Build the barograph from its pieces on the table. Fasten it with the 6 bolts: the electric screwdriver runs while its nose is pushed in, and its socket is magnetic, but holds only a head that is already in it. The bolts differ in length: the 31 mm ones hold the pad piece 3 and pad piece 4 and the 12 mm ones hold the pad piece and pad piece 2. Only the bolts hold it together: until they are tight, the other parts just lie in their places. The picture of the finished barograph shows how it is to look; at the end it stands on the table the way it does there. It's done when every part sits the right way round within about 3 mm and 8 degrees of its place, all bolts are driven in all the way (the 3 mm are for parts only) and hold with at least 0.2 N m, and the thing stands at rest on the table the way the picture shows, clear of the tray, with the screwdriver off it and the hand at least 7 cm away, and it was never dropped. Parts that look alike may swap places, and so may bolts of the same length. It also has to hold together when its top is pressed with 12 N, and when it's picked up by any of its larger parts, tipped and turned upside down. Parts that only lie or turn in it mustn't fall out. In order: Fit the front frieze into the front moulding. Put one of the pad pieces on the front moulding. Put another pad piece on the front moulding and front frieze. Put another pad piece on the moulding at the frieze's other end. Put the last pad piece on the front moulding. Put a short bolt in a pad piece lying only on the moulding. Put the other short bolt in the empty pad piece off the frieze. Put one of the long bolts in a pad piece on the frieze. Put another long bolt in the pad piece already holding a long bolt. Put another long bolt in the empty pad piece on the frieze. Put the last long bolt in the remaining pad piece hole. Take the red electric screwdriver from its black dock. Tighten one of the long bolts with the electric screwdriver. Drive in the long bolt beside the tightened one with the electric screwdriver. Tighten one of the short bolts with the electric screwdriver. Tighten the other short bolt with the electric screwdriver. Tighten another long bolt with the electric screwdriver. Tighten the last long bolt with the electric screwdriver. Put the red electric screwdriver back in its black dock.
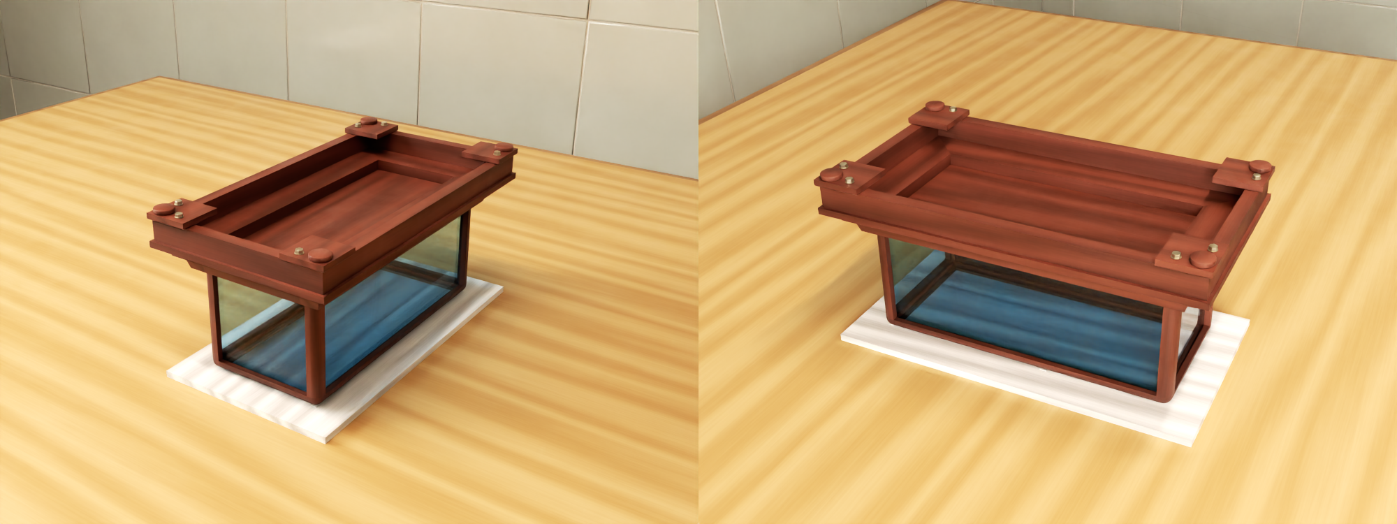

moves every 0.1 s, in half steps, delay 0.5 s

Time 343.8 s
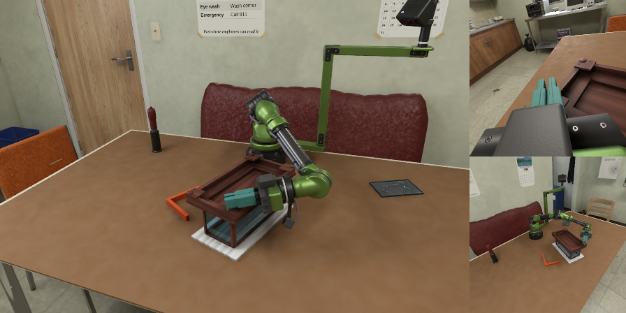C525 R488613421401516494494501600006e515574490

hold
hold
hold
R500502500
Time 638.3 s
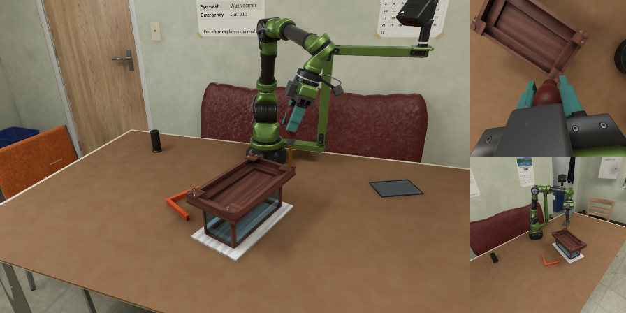C525 R533585472466594496491501600039e526526547

hold
hold
hold
hold
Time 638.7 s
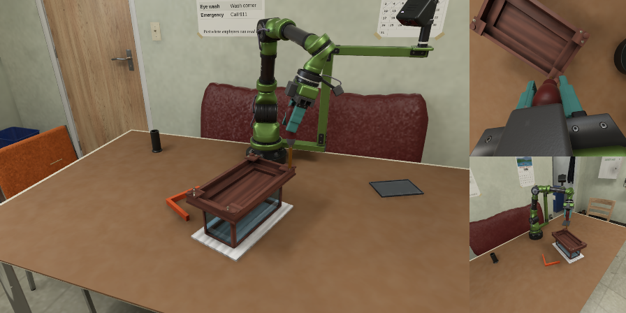C525 R533585472466594497491500600039e526526547

hold
R500508498
hold
hold
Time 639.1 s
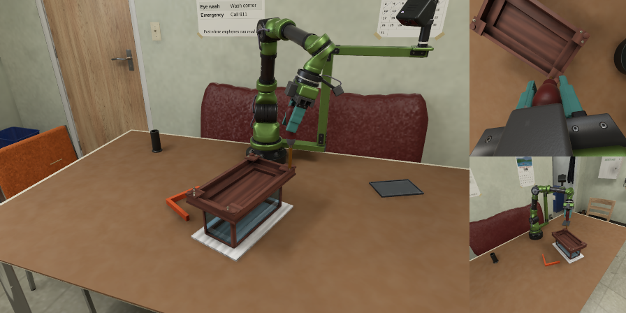C525 R533585472466594497491500600039e526526547

hold
R500506500
hold
hold
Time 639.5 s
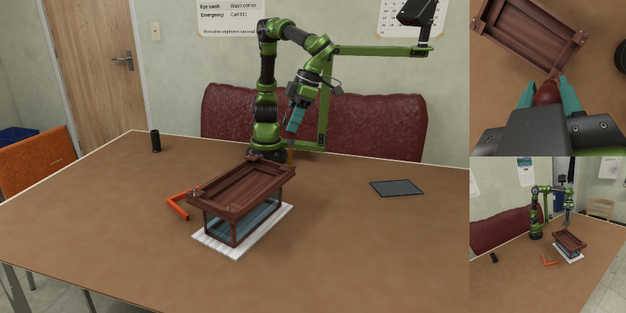C525 R533586472466594497491500600039e526526547

R500508500
hold
hold
hold
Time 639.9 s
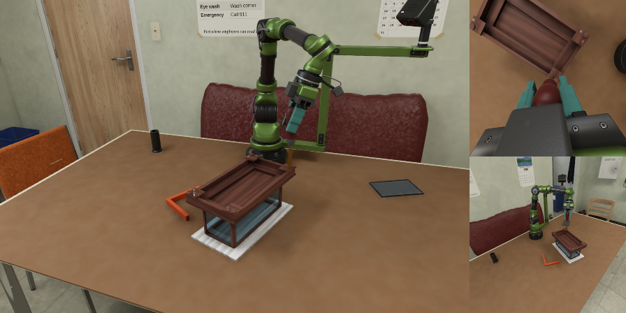C525 R533586472466594497491500600039e526526547

hold
hold
R500508500
hold
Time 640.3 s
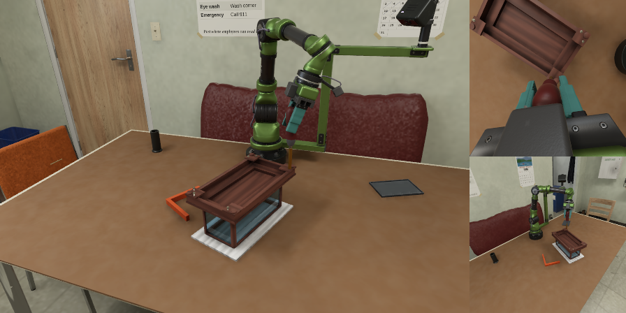C525 R533586472466594497491500600039e526526547

hold
hold
R500508500
hold
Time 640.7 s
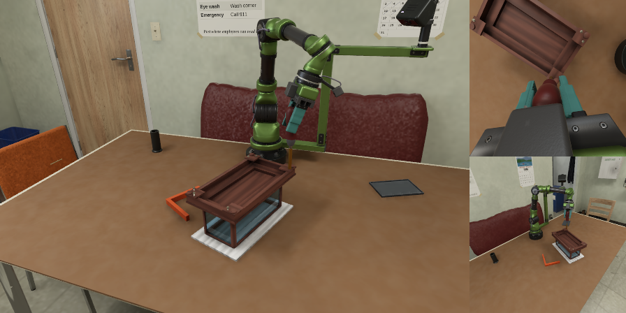C525 R533586472466594497491500600039e526526547

hold
hold
hold
hold
